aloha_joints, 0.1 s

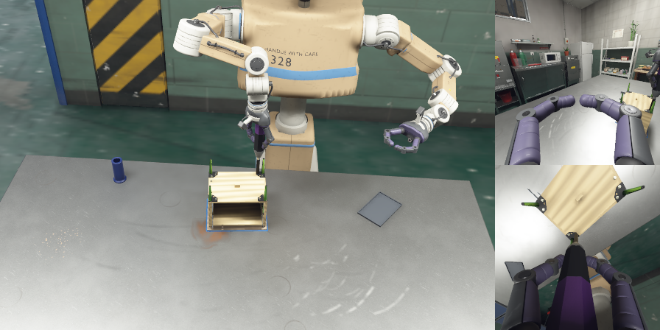R joints 111 17 -106 110 -70 19 -45, 328 -126 280, -8 5 -100, -65 -76 1, 27, tips 0 -26 146, 0 18 146. L joints -19 57 8 119 -17 19 144, 421 281 360, 71 -71 0, -71 -71 1, 5, tips 0 11 130, 0 -11 131. Torso joints 582. Base. Camera 1726 -138 1416, -75 -1 -66, -4 100 3
[-0.325, 0.996, 0.132, 2.078, -0.299, 0.327, 2.516, 0.04, 0.000, 0.011, 0.130, 0.000, -0.011, 0.131, 1.940, 0.290, -1.855, 1.924, -1.223, 0.334, -0.791, 0.21, 0.000, -0.026, 0.146, 0.000, 0.018, 0.146, 0.582, 0.000, 0.000, 0.000]

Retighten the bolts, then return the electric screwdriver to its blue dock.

[-0.322, 0.996, 0.130, 2.077, -0.300, 0.326, 2.517, 0.04, 0.000, 0.011, 0.130, 0.000, -0.011, 0.131, 1.931, 0.288, -1.860, 1.921, -1.219, 0.324, -0.793, 0.09, 0.000, 0.001, 0.135, 0.000, -0.020, 0.123, 0.582, 0.000, 0.000, 0.000]
